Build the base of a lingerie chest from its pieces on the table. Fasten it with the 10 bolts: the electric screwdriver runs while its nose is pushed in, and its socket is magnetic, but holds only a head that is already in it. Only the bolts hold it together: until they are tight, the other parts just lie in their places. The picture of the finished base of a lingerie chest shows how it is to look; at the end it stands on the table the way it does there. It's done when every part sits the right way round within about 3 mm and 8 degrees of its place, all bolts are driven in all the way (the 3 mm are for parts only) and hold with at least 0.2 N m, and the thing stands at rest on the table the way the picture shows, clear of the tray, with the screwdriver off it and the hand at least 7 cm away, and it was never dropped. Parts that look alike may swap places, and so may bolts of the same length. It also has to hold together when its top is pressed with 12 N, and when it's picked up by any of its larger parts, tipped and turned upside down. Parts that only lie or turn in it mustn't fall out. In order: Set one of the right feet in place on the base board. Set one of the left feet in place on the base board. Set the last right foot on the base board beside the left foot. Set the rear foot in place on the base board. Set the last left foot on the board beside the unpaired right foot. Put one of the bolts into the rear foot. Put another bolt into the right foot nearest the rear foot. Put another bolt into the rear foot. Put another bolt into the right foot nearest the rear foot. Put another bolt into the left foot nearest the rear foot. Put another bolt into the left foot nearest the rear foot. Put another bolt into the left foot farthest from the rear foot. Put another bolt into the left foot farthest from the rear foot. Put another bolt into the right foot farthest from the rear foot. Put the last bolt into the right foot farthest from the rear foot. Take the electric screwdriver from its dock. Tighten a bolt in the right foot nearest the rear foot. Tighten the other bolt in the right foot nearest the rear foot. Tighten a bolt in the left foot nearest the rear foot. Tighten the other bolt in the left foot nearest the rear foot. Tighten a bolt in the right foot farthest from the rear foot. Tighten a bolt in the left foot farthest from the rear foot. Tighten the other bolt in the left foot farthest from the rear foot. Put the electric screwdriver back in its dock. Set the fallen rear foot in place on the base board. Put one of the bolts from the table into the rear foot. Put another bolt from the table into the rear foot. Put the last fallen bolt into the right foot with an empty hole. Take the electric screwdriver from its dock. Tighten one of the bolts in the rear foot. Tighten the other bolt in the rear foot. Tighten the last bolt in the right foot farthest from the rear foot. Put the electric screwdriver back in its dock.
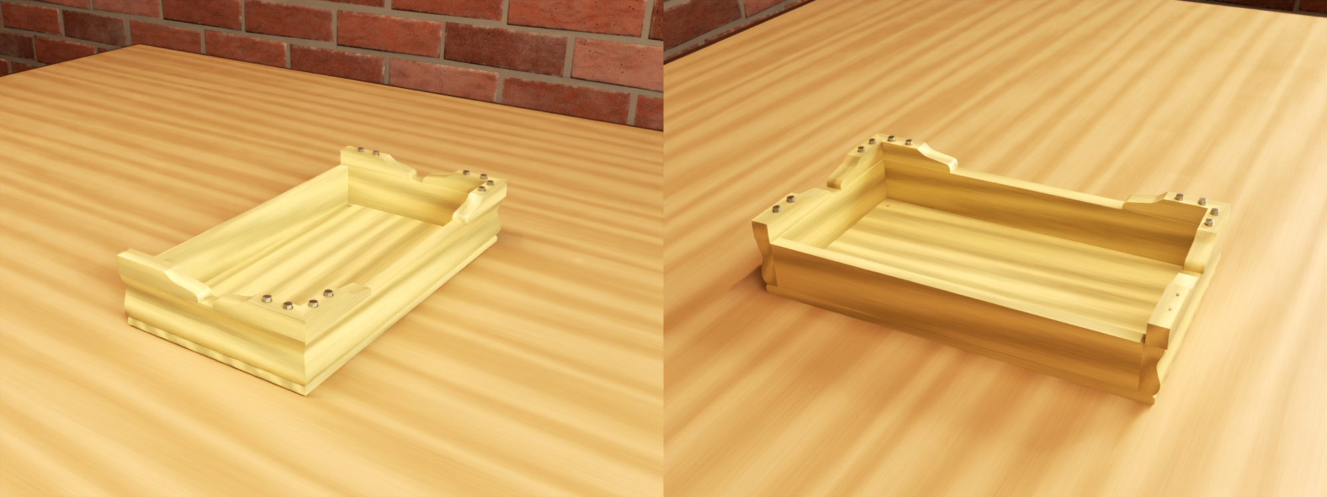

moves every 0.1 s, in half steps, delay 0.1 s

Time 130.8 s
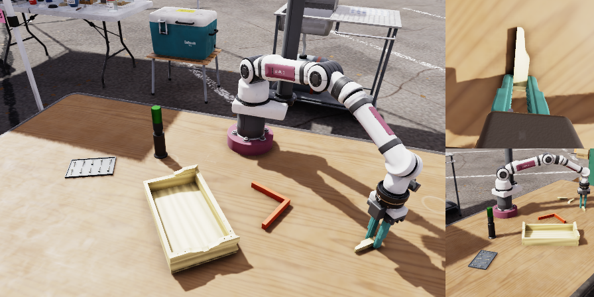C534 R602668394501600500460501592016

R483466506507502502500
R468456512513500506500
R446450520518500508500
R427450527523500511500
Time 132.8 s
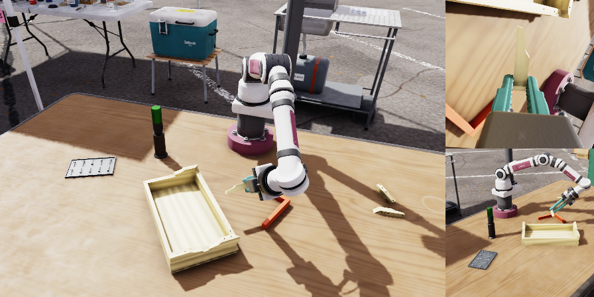C534 R518646425472565571475424560016

R420522526523500511500
R438526521519498510500
R461524515513498506500
R479518508506498504500
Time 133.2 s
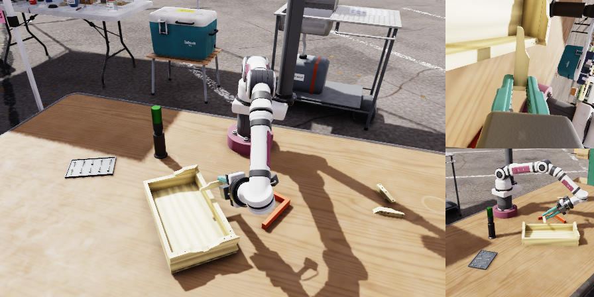C534 R501650431469550580481414547016

R493512503
hold
hold
hold
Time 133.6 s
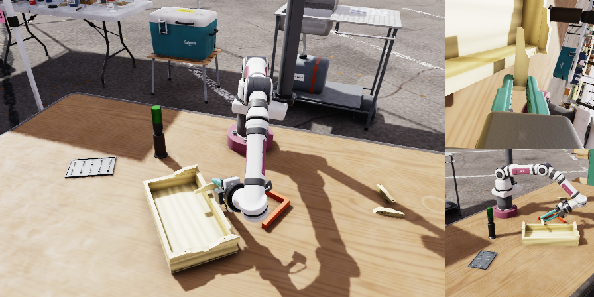C534 R499653432467548581482412544016

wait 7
R499504498
R499508498
R500510500
R500508500
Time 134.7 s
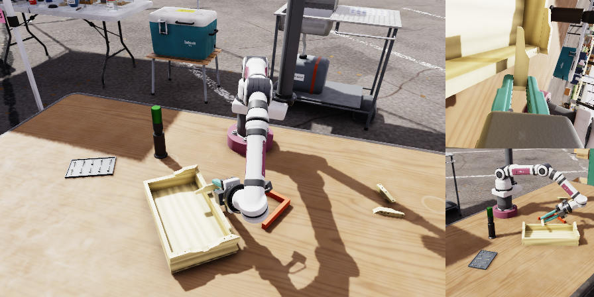C534 R499654432467548582482412544016

R500506500
R499504498500500500526
hold
hold
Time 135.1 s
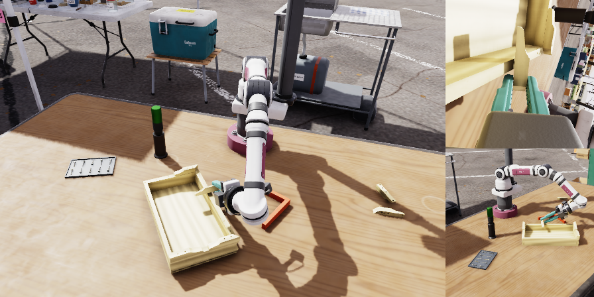C534 R499655432467548581482412544017

hold
hold
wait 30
R502496495
R507494489
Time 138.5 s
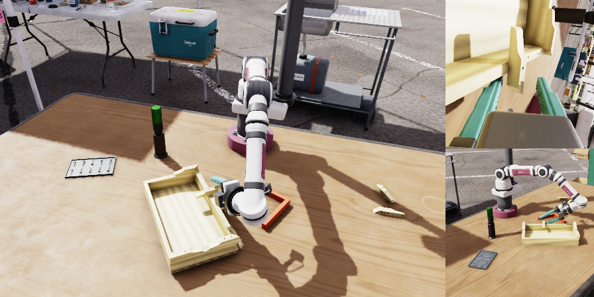C534 R499655432467548582482412544042

R507488485493500498500
R506484483485500493500
R503482486472500487500
R502482493460500483494
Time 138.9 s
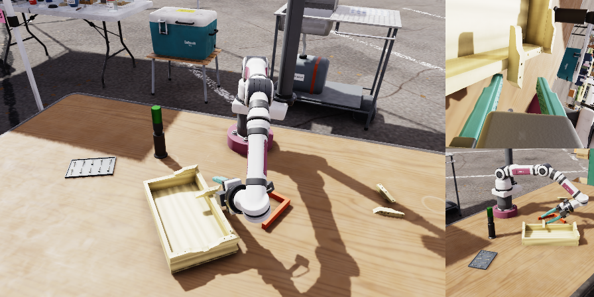C534 R500653429468552579480415548042

R498482501447500479500
R494482502440500476500
R490484502436500473500
R487484499436500473500
